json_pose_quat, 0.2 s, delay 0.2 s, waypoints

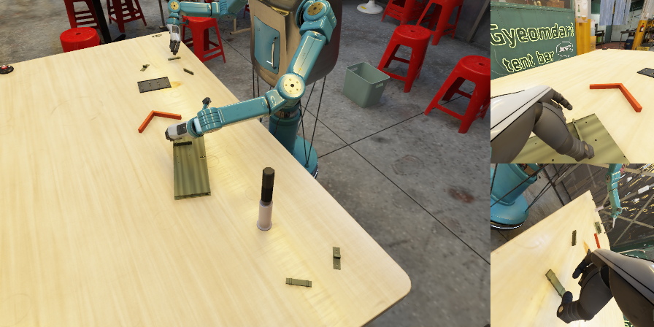R 415 -483 34, 37 -6 -93, 17 99 0, 18, tips 17 23 107, 17 68 108, 6 44 75. L 637 216 66, -20 -54 -82, -94 33 1, 52, tips 16 -1 125, 15 -93 126, 6 -43 74. Base. Camera 883 1118 833, -35 -61 -71, -87 49 1
{"right": {"position": [0.415, -0.483, 0.034], "rotation": [0.189, 0.083, 0.978, -0.014], "gripper": 0.018, "thumb": [0.017, 0.023, 0.107], "index": [0.017, 0.068, 0.108], "middle": [0.006, 0.044, 0.075]}, "left": {"position": [0.637, 0.216, 0.066], "rotation": [0.247, 0.551, -0.779, 0.170], "gripper": 0.052, "thumb": [0.016, -0.001, 0.125], "index": [0.015, -0.093, 0.126], "middle": [0.006, -0.043, 0.074]}, "base": [0.000, 0.000, 0.000]}

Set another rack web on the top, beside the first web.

{"right": {"position": [0.414, -0.482, 0.026], "rotation": [0.189, 0.081, 0.979, -0.014], "gripper": 0.000, "thumb": [0.018, 0.038, 0.101], "index": [0.021, 0.051, 0.099], "middle": [0.006, 0.044, 0.070]}, "left": {"position": [0.636, 0.216, 0.066], "rotation": [0.247, 0.551, -0.779, 0.171]}, "base": [0.000, 0.001, 0.000]}
